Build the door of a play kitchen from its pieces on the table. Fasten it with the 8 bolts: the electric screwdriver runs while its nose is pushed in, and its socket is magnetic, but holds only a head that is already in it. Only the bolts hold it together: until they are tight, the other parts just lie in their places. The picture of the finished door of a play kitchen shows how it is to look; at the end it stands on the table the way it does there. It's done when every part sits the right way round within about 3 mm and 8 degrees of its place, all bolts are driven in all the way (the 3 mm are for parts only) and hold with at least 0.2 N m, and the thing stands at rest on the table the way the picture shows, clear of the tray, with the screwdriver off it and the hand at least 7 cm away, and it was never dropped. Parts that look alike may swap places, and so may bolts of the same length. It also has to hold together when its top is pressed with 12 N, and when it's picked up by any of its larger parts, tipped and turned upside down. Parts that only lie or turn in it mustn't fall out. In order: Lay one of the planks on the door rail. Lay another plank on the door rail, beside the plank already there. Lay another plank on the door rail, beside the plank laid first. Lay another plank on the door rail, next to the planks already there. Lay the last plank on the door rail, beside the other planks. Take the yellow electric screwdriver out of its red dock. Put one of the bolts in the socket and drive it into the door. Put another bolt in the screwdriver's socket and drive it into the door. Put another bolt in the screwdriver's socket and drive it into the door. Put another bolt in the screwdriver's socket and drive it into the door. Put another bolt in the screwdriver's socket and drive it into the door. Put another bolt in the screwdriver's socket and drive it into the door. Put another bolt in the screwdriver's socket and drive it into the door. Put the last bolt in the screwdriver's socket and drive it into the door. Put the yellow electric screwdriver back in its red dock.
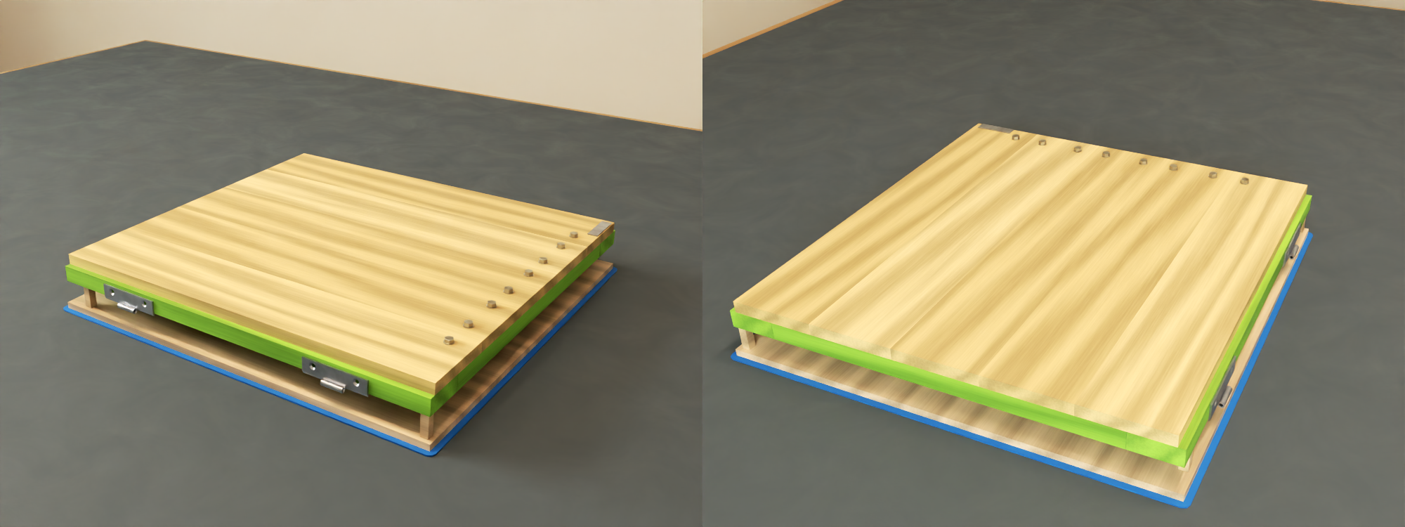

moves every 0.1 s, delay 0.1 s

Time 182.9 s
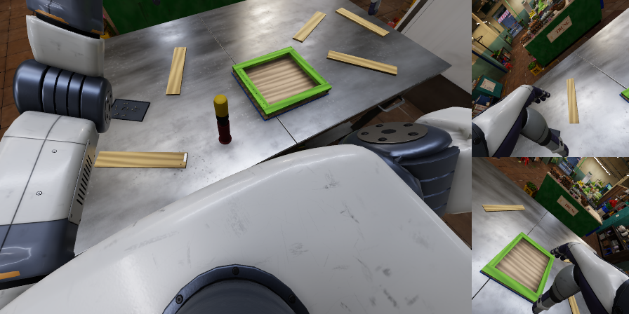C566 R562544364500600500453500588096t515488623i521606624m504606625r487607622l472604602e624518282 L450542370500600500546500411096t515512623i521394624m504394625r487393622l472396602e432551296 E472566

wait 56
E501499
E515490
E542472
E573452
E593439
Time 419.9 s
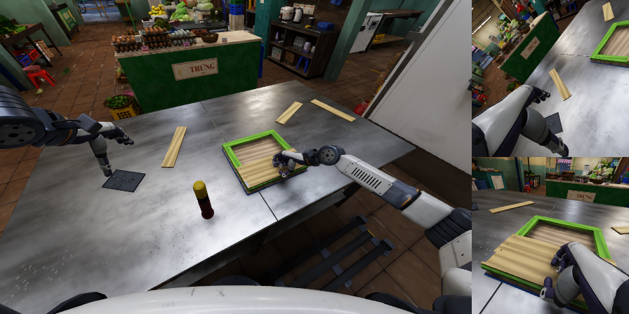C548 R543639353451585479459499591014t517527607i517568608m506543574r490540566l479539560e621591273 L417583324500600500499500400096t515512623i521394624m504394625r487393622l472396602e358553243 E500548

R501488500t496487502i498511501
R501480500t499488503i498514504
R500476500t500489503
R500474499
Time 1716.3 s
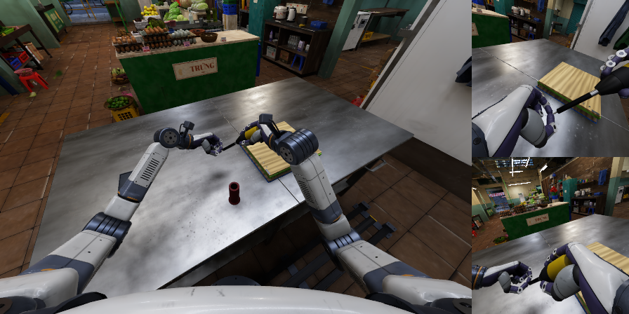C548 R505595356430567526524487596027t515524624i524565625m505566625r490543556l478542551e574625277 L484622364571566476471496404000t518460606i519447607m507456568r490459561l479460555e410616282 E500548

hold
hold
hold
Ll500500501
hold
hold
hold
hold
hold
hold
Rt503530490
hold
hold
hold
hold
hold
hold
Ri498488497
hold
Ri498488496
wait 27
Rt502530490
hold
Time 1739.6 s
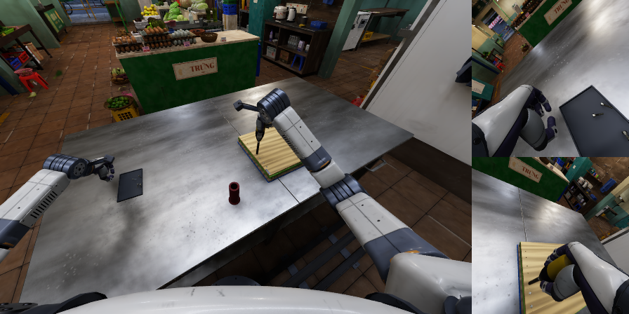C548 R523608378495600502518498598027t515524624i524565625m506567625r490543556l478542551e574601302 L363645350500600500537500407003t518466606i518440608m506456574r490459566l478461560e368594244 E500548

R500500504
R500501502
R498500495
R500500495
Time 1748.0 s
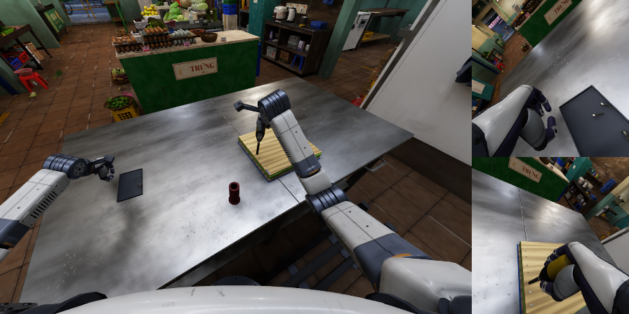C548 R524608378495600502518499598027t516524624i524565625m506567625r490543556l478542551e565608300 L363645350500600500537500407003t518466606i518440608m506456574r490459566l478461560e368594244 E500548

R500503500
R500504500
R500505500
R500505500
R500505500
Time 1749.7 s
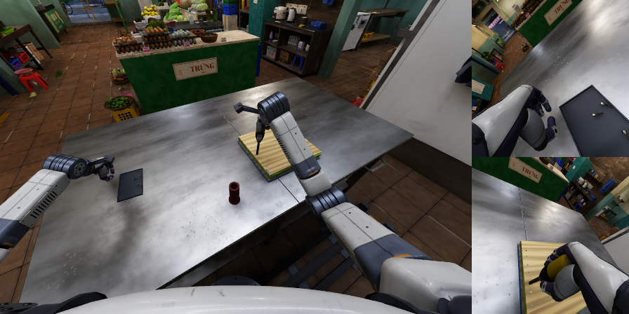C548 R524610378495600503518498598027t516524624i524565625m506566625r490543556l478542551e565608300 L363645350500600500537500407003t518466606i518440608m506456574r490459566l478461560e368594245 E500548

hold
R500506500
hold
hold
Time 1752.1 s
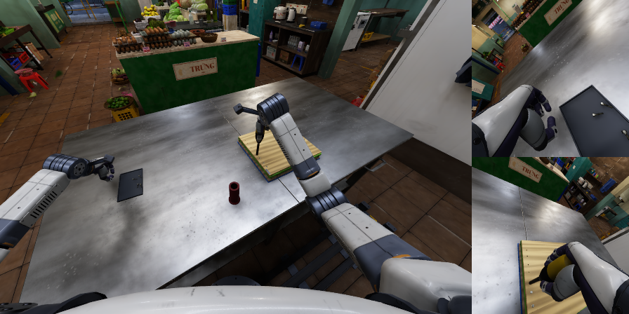C548 R523611378495600503518498598027t516524624i524565625m506567625r490543556l478542551e565609299 L363645350500600500537500407003t518466606i518440608m506456574r490459566l478461560e368594245 E500548

hold
R500506500
Rt508529491m499486495
Rt511529491
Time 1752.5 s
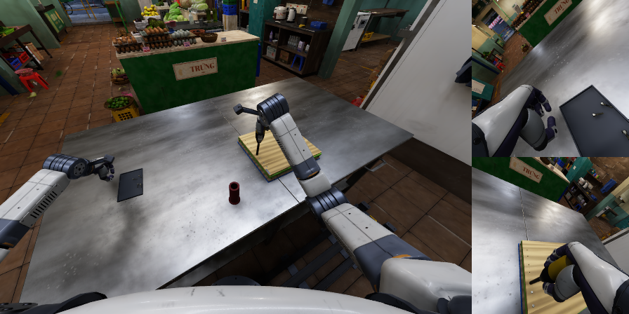C548 R523611378495600503517498599027t511524624i524564625m507567626r490544556l478542551e565609299 L363645350500600500537500407003t518466606i518440608m506456574r490459566l478461560e368594245 E500548

R501506500
hold
Rm500488495
Rt504530490
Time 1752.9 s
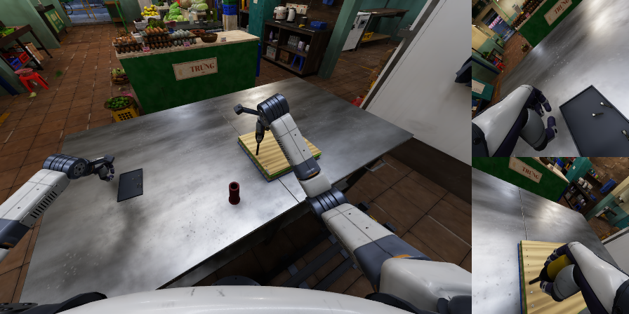C548 R524611378495600503517498598027t516524624i524565625m506566625r490543556l478542551e565609299 L363645350500600500537500407003t518466606i518440608m506456574r490459566l478461560e368594245 E500548

Re453520484
hold
Rt503530490m500489496
hold
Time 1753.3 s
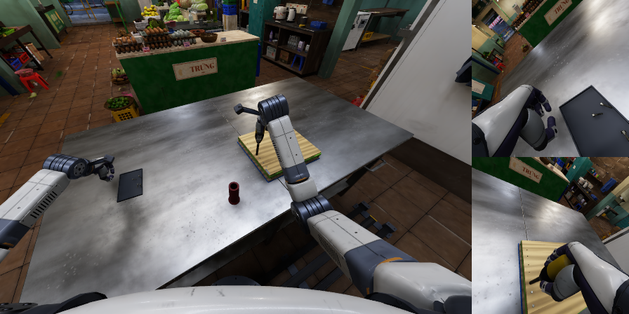C548 R524611378495600503518498598027t516524624i524565625m506566625r490543556l478542551e553614296 L363645350500600500537500407003t518466606i518440608m506456574r490459566l478461560e368594245 E500548

hold
R500503500e504500500
R499501500
R499500501e508497503
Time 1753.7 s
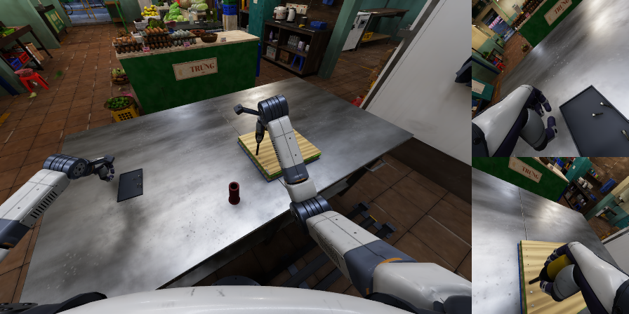C548 R524610378495600503518498598027t516524624i524565625m506566625r490543556l478542551e554613296 L363645350500600500537500407003t518466606i518440608m506456574r490459566l478461560e368594245 E500548

R499497501e510495504
R500494500
R499490499e509492507
R499483499i497486495e513488511
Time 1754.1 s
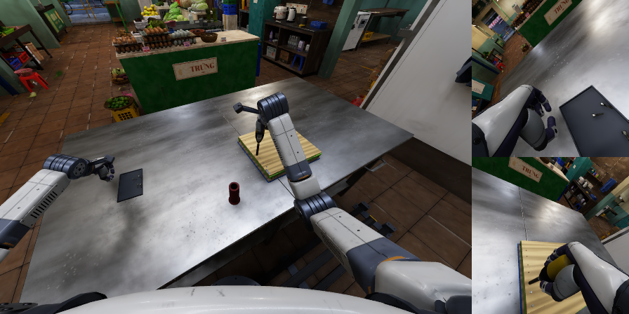C548 R523610378495600502518499598027t516524624i524565625m506566625r490543556l478542551e557611297 L363645350500600500537500407003t518466606i518440608m506456574r490459566l478461560e368594244 E500548

R500482499e512487511
R500490500
R500497500t502529490
hold
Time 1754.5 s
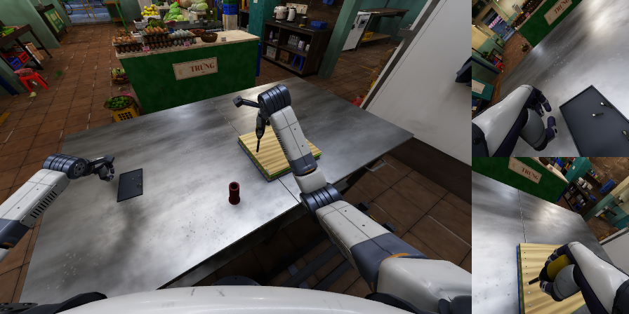C548 R523604378495600502518499598027t516524624i523565625m506566625r490543556l478542551e560607301 L363644350500600500537500407003t518466606i518440608m506456574r490459566l478461560e368594244 E500548

hold
hold
hold
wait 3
Rt501529490
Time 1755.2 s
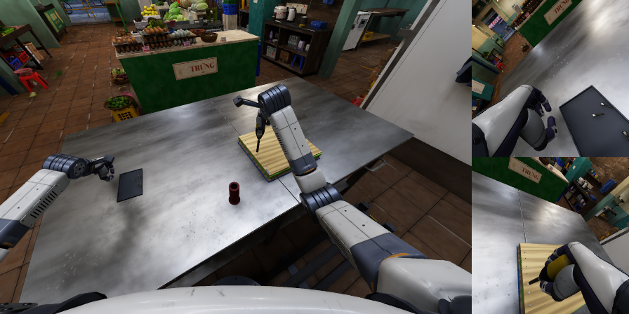C548 R523604378495600502518499598027t516524624i523565625m506566625r490543556l478542551e560607300 L363645350500600500537500407003t518466606i518440608m506456574r490459566l478461560e368594244 E500548

hold
hold
hold
Ri499487496m500488495
hold
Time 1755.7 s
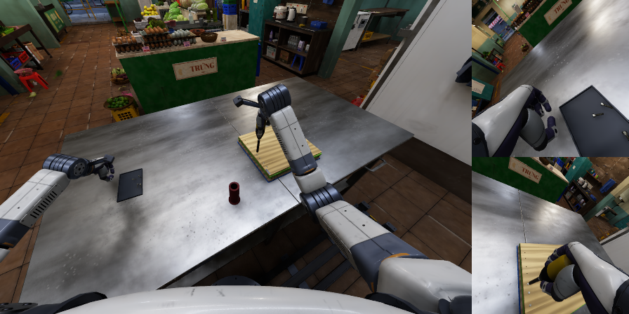C548 R523604378495600502518499598027t515524624i523565625m506566625r490543556l478542551e560607300 L363645350500600500537500407003t518466606i518440608m506456574r490459566l478461560e368594244 E500548

hold
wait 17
Rt503529490
hold
hold
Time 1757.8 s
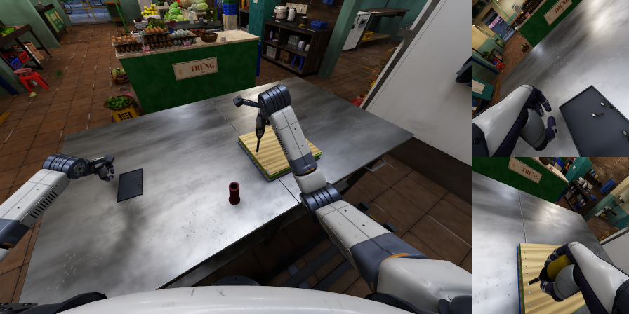C548 R523604378495600502518499598027t515524624i524565625m506566625r490543556l478542551e560607300 L363645350500600500537500407003t518466606i518440608m506456574r490459566l478461560e368594244 E500548

hold
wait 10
Ri497486495
hold
hold
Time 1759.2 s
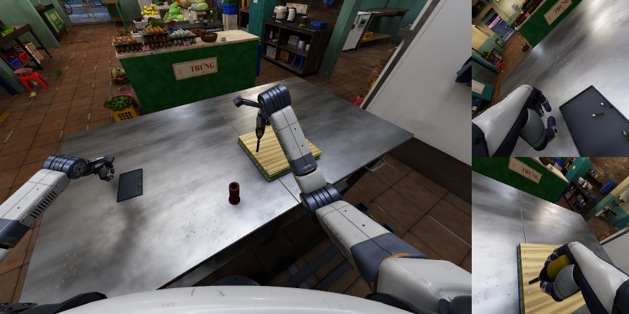C548 R523604378495600502518499598027t515524624i523565625m506566625r490543556l478542551e560607300 L363645350500600500537500407003t518466606i518440608m506456574r490459566l478461560e368594244 E500548

Ri498486496
hold
hold
Rt502529490
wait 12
Rt501529490
hold
hold
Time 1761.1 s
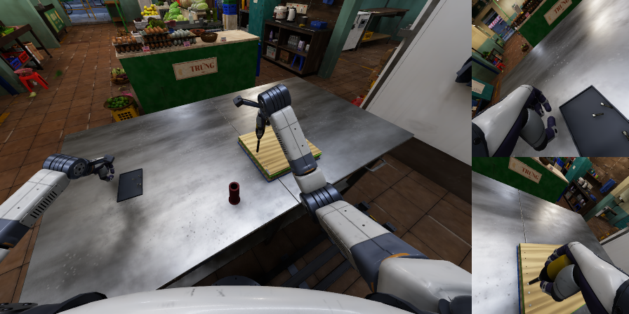C548 R523604378495600502518499598027t515524624i523565626m506566625r490543556l478542551e560607300 L363645350500600500537500407003t518466606i518440608m506456574r490459566l478461560e368594244 E500548

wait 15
Rt503529490
hold
hold
hold
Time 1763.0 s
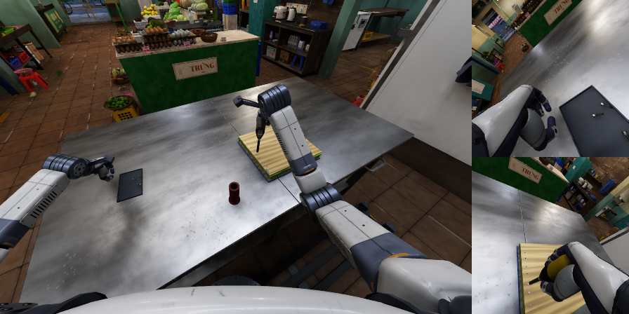C548 R523604378495600502518499598027t515524624i523565626m506566625r490543556l478542551e560607300 L363645350500600500537500407003t518466606i518440608m506456574r490459566l478461560e368594244 E500548

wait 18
Ri499486495
hold
hold
Rt503529491
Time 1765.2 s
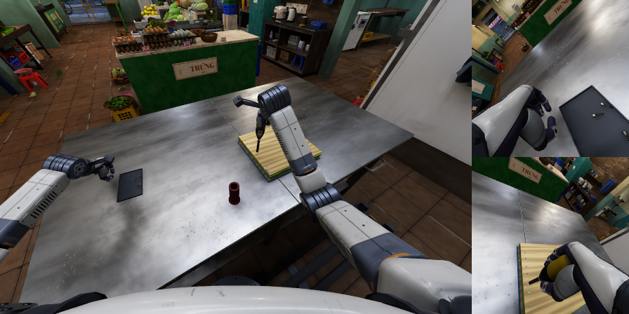C548 R523604378495600502518499598027t515524624i524565625m506566625r490543556l478542551e560607300 L363645350500600500537500407003t518466606i518440608m506456574r490459566l478461560e368594244 E500548

hold
hold
hold
hold
Rt503529490
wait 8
Rt504529490
hold
hold
hold
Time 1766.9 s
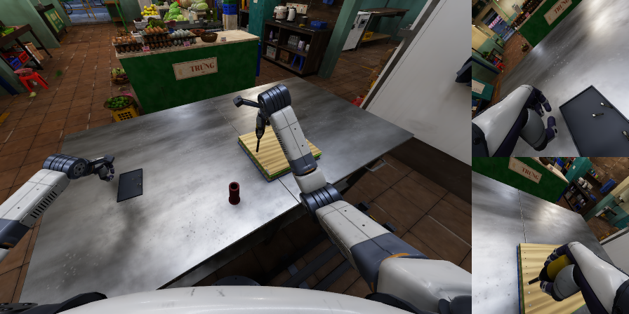C548 R523604378495600502518499598027t516524624i524565625m506566625r490543556l478542551e560607300 L363645350500600500537500407003t518466606i518440608m506456574r490459566l478461560e368594244 E500548

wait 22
Rt502529490
hold
hold
Rt503529490
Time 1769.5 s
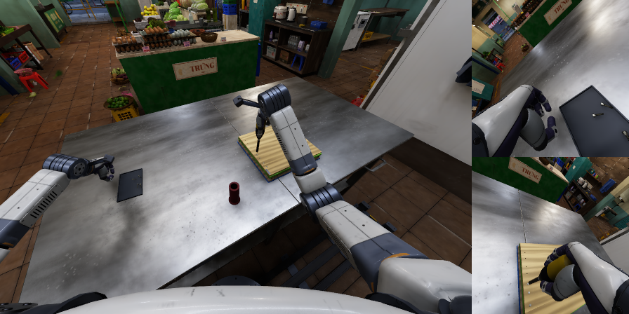C548 R523604378495600502518499598027t515524624i524565625m506566625r490543556l478542551e560607300 L363645350500600500537500407003t518466606i518440608m506456574r490459566l478461560e368594244 E500548

hold
hold
hold
Ri497486495
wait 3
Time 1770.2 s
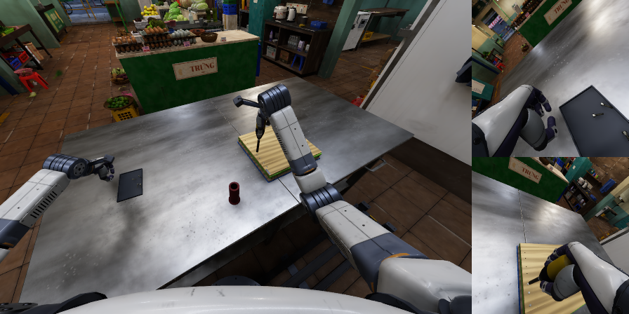C548 R523604378495600502518499598027t516524624i524565625m506566625r490543556l478542551e560607300 L363645350500600500537500407003t518466606i518440608m506456574r490459566l478461560e368594244 E500548

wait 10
L500501500
L501505500
L502509500
L502511500
L501510500
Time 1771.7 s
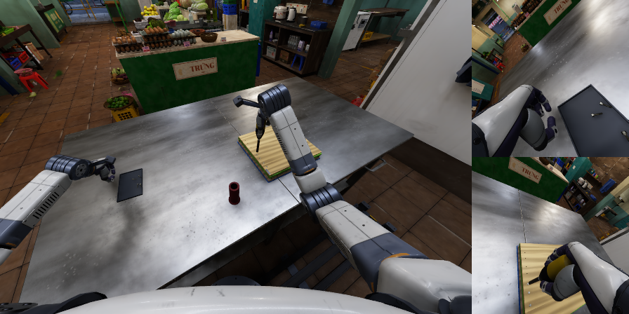C548 R523604378495600502518499598027t516524624i524565625m506566625r490543556l478542551e560607300 L363647350500600500536500407003t518466606i518440608m506456574r490459566l478461560e369595244 E500548

Rt502529490 L500508500
L500506500
hold
hold
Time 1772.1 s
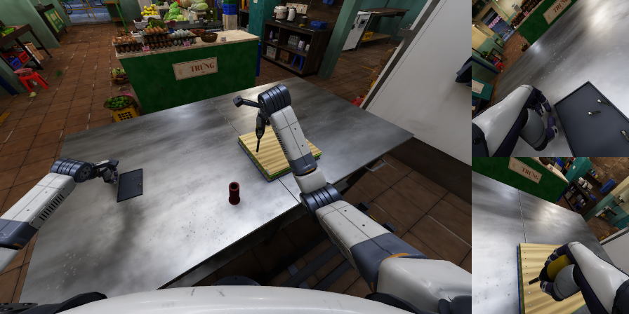C548 R523604378495600502518499598027t515524624i524565625m506566625r490543556l478542551e560607300 L363650350500600500537500407003t518466606i518440608m506456574r490459566l478461560e370597245 E500548

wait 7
L499501500
L499502500
L500503500
L500503499
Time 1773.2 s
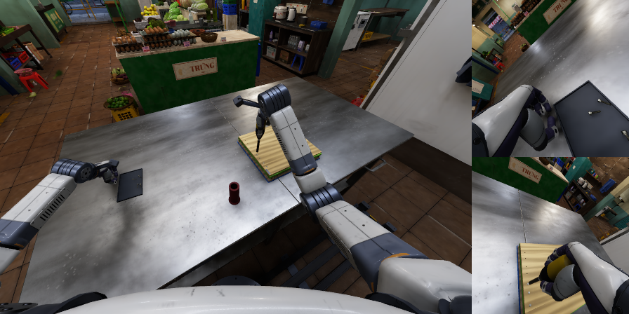C548 R523604378495600502518499598027t515524624i524565625m506566625r490543556l478542551e560607300 L363651350500600500537500407003t518466606i518440608m506456574r490459566l478461560e370597245 E500548

L500503499
L499503499
L499503500
L500503500500499500500
